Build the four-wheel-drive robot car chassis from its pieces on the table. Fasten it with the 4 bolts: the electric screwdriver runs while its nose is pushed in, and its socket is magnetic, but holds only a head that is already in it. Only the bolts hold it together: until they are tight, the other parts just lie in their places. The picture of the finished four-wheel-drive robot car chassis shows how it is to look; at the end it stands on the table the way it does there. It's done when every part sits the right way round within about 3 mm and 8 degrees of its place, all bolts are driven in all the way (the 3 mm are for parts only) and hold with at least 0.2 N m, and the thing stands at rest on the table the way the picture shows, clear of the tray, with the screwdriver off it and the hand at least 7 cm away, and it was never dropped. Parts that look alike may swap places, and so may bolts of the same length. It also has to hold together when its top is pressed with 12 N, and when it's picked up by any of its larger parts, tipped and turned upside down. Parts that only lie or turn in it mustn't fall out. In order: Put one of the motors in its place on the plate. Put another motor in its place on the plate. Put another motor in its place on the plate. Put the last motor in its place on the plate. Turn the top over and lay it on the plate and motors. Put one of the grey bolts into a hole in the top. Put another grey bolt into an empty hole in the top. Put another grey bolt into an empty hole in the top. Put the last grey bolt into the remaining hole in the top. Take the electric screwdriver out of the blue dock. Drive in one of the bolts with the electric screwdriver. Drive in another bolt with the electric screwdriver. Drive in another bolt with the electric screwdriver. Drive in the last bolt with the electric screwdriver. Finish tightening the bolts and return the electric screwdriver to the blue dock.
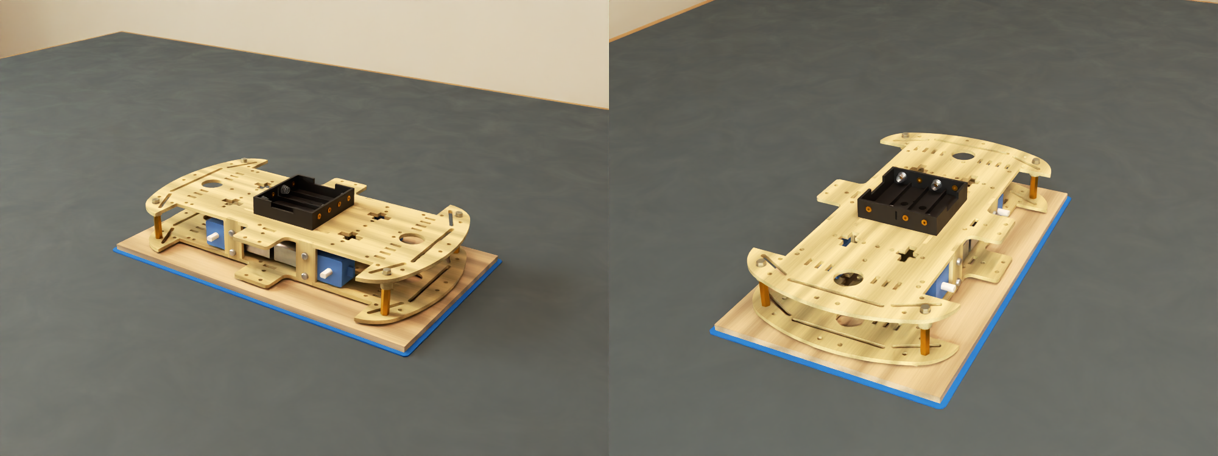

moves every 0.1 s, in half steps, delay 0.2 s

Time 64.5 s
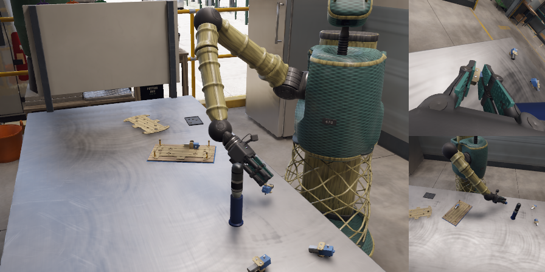C523 R551662554562558447453474416017e505544670

R424480558507556532500
R423486560513556531500
R423490560518556529500e551440536
R423492562524556526500e578420502
R419492563530554526500e589418481
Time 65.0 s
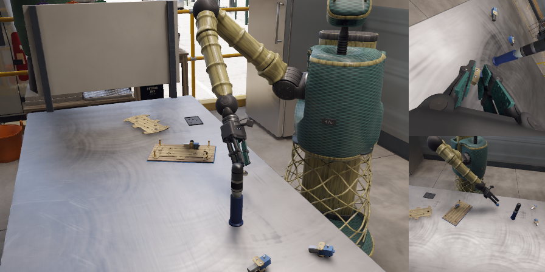C523 R531655569514570430427459445017e504536699

R419494561534552521500e584430471
R422498558535548515500e588436451
R430498552535542511500e584446443
R440496547533534507500
R440498551536534503500e525488466
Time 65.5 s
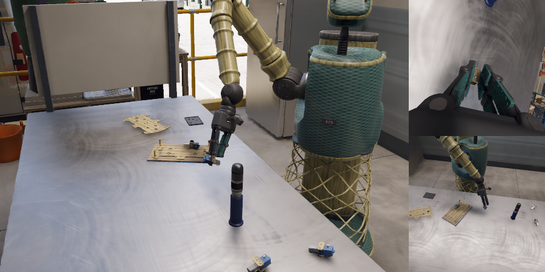C523 R510653587470584454415455472017e524519697

R431502562544538496500
R423506566550540492500e472524472
R419504567551538486500
R419504565553534480500e447546466
R421506565552532474500
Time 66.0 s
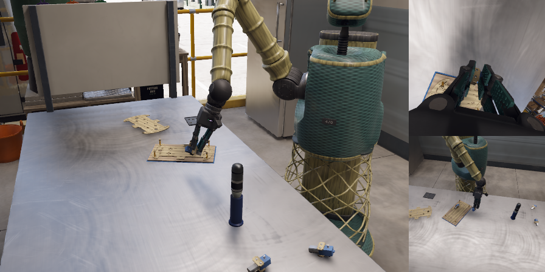C523 R492653603462593499408463487017e528517689

R425512562548528470500e439562461
R429516560543524466500
R442526551536520469500
R463540533524514478500
R481546518513506489500e468546475
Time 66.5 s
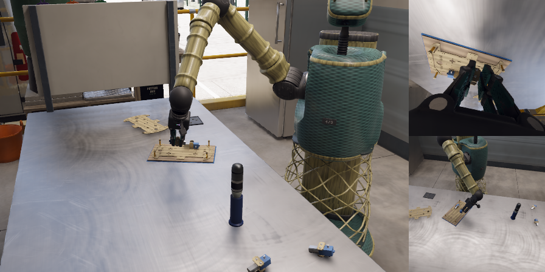C523 R472655620493588547401490503017e512532682

R495540508
R500526504
R502510500500500500500
hold
R500498500
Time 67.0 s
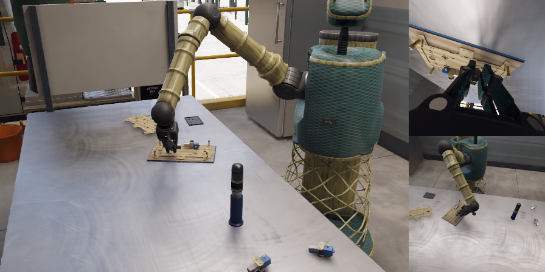C523 R466666626506582557400501509017e505542676

hold
hold
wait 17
R502500500
R500502500
R500506498
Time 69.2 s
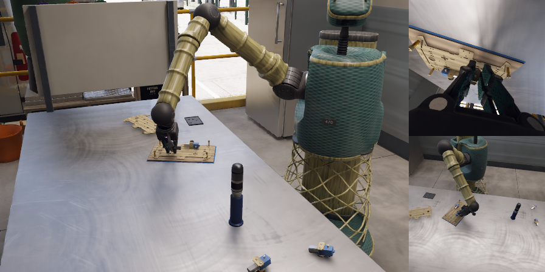C523 R466666626506582557400501509017e504542676

R500510498502502498500
R500512498
R500514498
R500512500
R500506500
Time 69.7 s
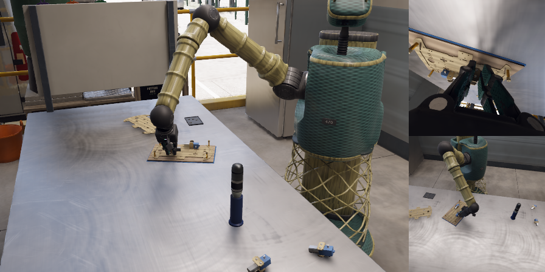C523 R466668625507581557400502510017e504544675

R500502500
R502502500
R502502500
R500502500
R500502500
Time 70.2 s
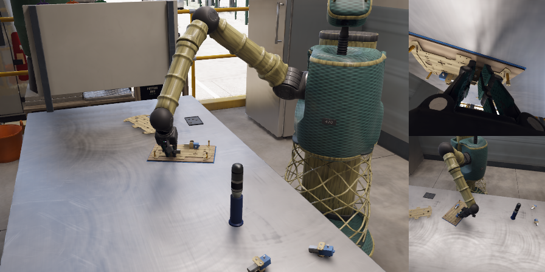C523 R466671625507582557400502510017e503545674

R502502500
R502502498
R502504500
hold
hold
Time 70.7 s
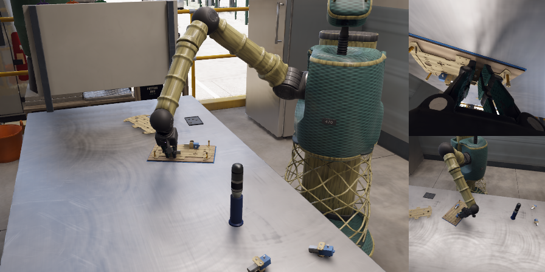C523 R466671625507581558400502510017e503545673

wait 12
R502504502
R502504504
R504504506
R504504506
hold
hold
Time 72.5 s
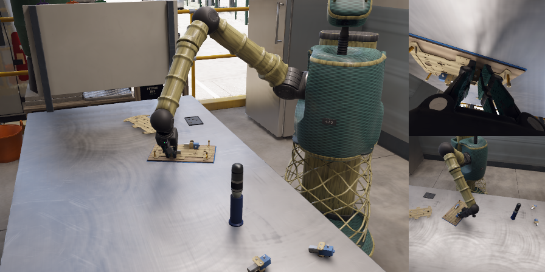C523 R466672625507581558400502510017e503545673

hold
R502500500
hold
hold
hold
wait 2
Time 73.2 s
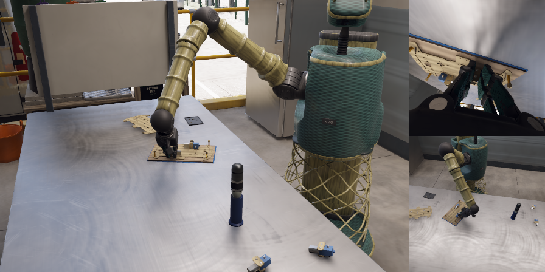C523 R466672626507581558400502510017e503545673

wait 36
R500500500
R498500500
hold
R498500500498500500517
hold
hold
R502500500
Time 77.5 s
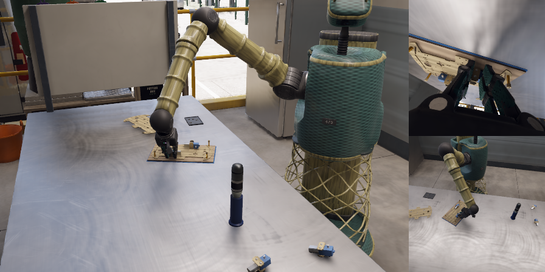C523 R466672626508582557401502510033e503546673

hold
R499488492
R496470480e504494498
R487452463
R474440450498498498500
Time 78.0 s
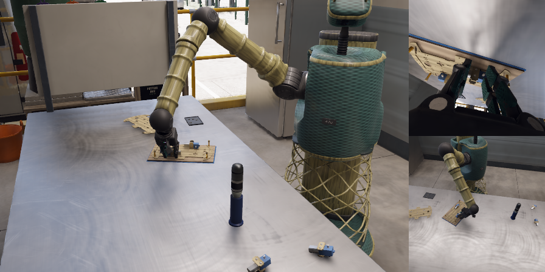C523 R465671624507582557401502510034e503545673

R468442430491498493500e497512484
R469452412487498487500
R474464402483496485500
R481466393479494484500e485538469
R491468392477494484500
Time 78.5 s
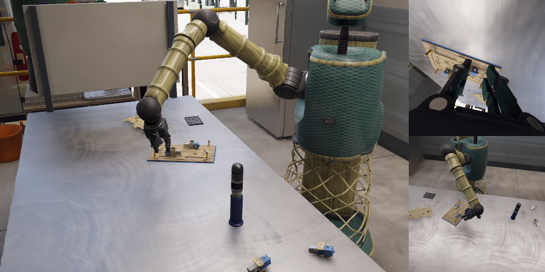C523 R458657606512585551401510508034e503547669

R499474392475494484500
R507480389473494484500
R513482391471494484500
R519484390469494484500
R525484388469494484500e493542464
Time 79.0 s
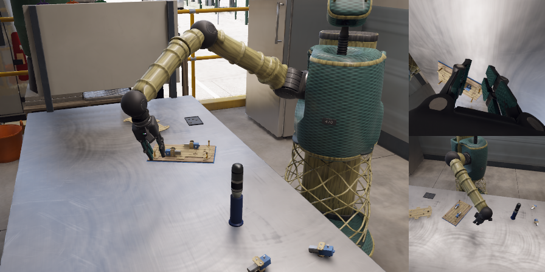C523 R457649577523592532403525498034e501557659

R531486385469494484500
R533492387467494485500
R535496389467494487500
R537498391467494489500
R544500394465494489500
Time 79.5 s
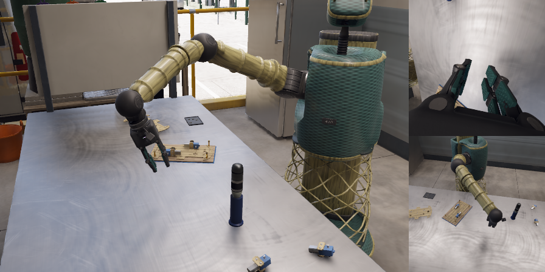C523 R464646547535593508408536483034e500568647

R552502397465496489500
R556502401465498489500
R558504401465498489500
R560508403465498491500
R562514405465498493500
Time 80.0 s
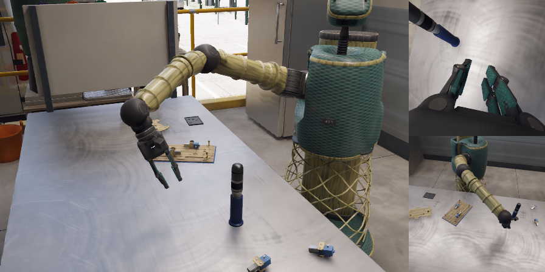C523 R476646519545588482413538468034e502577637

R567516408467500493500
R569516408467502493500e501536482
R573518412467502493500
R574522420469502492500
R578526425471504494500
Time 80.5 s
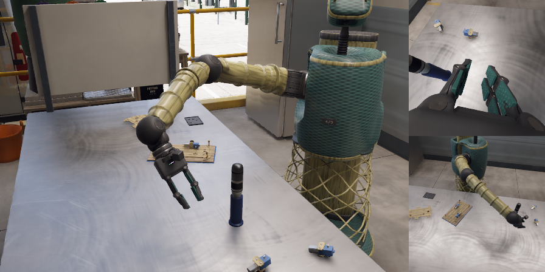C523 R493649494551576459416533456034e504585630

R585530431471506494500
R587534441476506496500
R584542453480504496500
R577540466484504497500
R567536481488504497500
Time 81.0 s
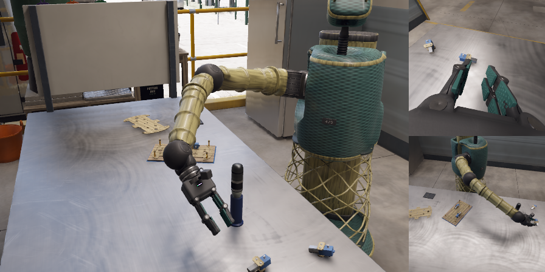C523 R515657475553561441416526452034e506594625

R549526490
R533522491
R519516490498500500500
hold
hold
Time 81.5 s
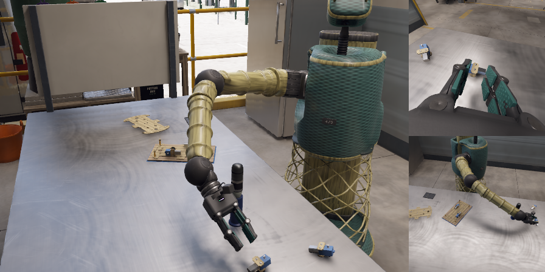C523 R528665470552556436416523452034e506599623

hold
hold
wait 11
R502500500
R506504496
R509510489
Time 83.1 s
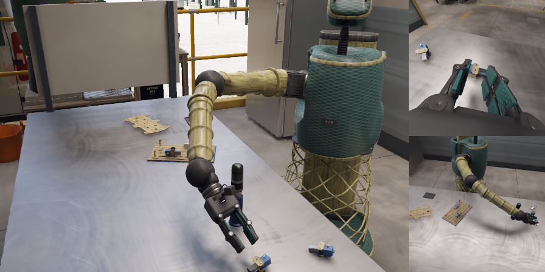C523 R528666470552556436416523451034e506599622

R513514485
R515514483
R515512485
R513510487
R511508489
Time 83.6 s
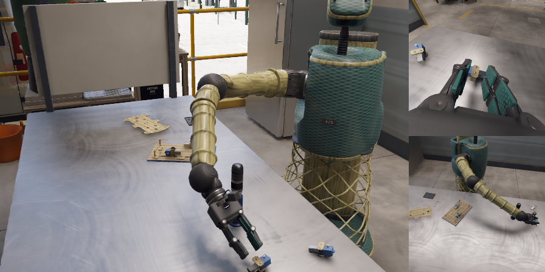C523 R531669467553556436416523451034e509602619

R507506493
R504504498
R502502498
R502500498500500500466
hold
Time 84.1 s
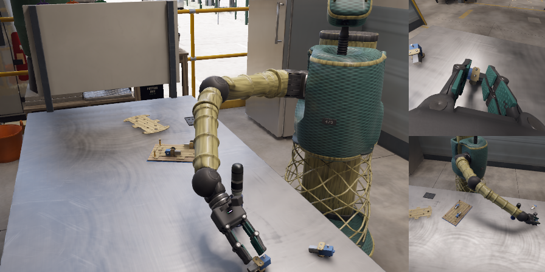C523 R533671465552556436416523451034e511604617

hold
hold
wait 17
R500488502
R500468502
R486448505502500500500
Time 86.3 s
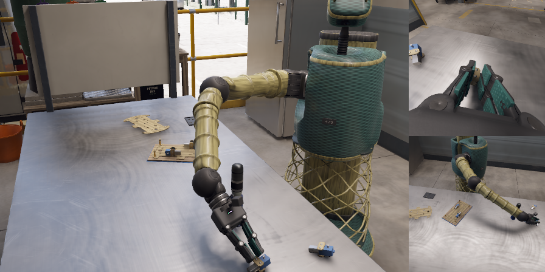C523 R533671464552556436416523451017e511604616

R461438513506500502500
R436442527512500501500
R425452542518500501500
R422462556522500502500
R423468568526500504500
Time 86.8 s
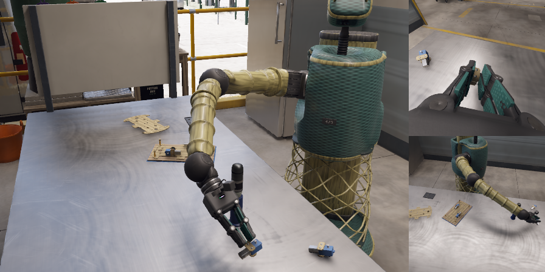C523 R525659468552559438415525453017e510596619

R426470576528500504500
R432474578529500506500
R436476581529500506500e488464531
R439474589531500506500
R440474595531500506500
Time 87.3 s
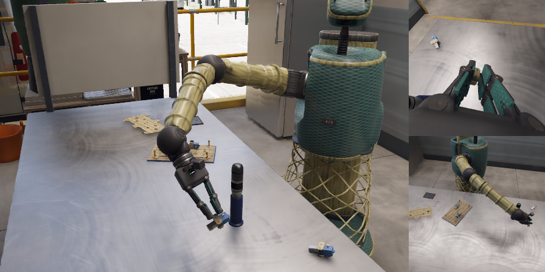C523 R505650486550573453414533460017e507584627

R444478597531502508500
R450484598533502507500
R456488600533502509500
R460492602531502510500
R460492606531502510500
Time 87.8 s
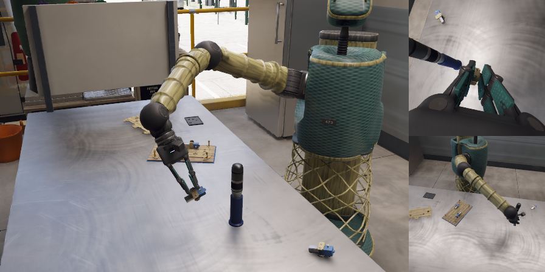C523 R489645511545585473412537471017e504573638

R463492607533502511500
R468494605533502511500
R474496604531504512500e499462540
R479498606531504512500
R481502610531504514500
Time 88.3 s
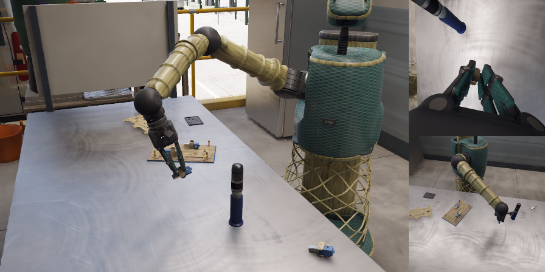C523 R479643539536593497408535484017e504561649

R485506608529502514500
R489508605529502514500
R491512605529504516500
R494516605529504516500e513464531
R501516608527504516500
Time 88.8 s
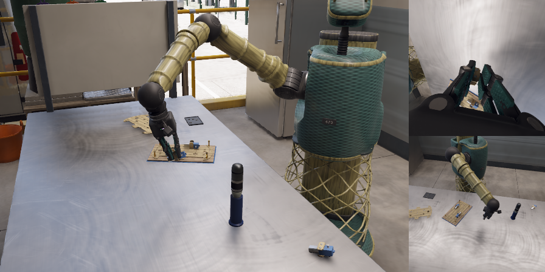C523 R474644568525595520404527496017e505550661

R505516612525504516500
R511518611525502516500
R517520607525502516500
R522524603525502516500e524468518
R528530596521502514500
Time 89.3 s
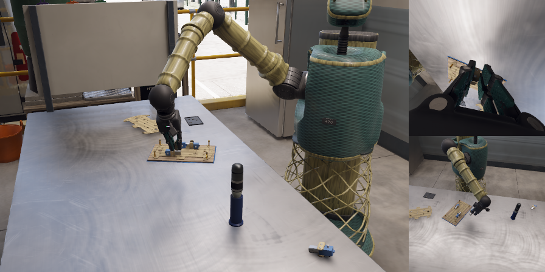C523 R474649598513590541401512505017e509539670

R533534588517502511500
R536540567513502509500
R534546543508500505500
R524548522e495510484
R511540507502500500500
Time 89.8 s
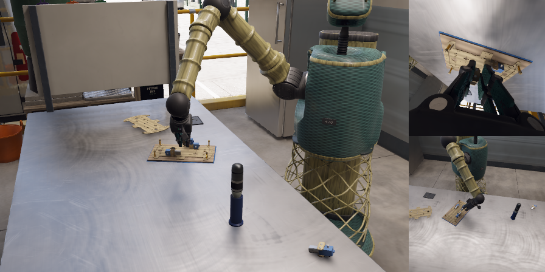C523 R481658622504583555400499508017e515531674

R502526502
R502510498
hold
hold
hold
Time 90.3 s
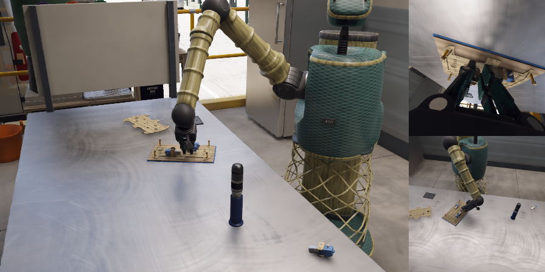C523 R484667624503582557400498508017e514534671

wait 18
R500500500
R500504502
R502508502
R502510500
R502510498
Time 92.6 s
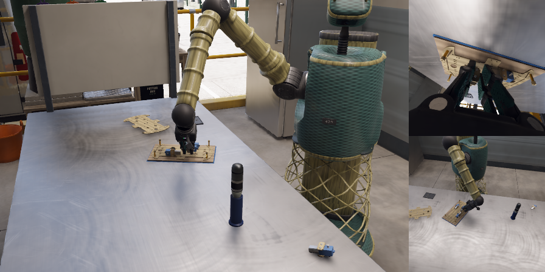C523 R484667624503582557400498508017e513534671

R502510498
R502510500
R502508500
R502506500
hold
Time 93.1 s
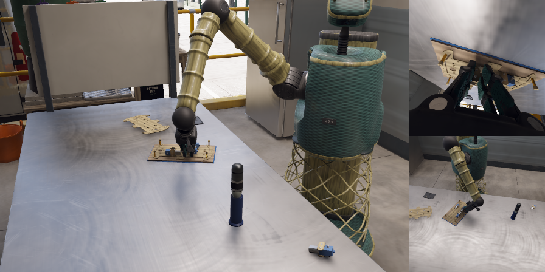C523 R484670624503582557400498508017e513535669

R500502500
R500502500
R500502500
R502502500e496504500
hold
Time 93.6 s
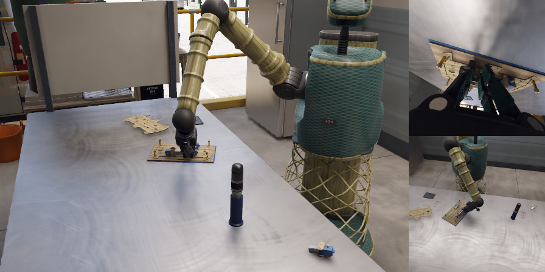C523 R484671624503582557400498508017e513536668

R500502502500500500500
R500504502
hold
hold
hold
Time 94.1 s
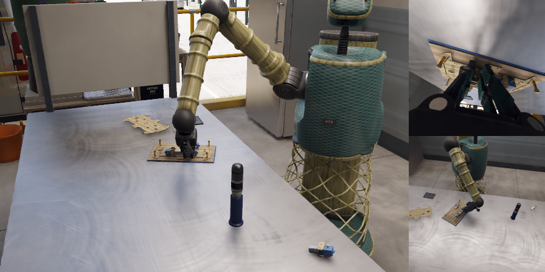C523 R484672624503582558400498508017e512537668

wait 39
R498500500
hold
R498500500500500502517
hold
hold
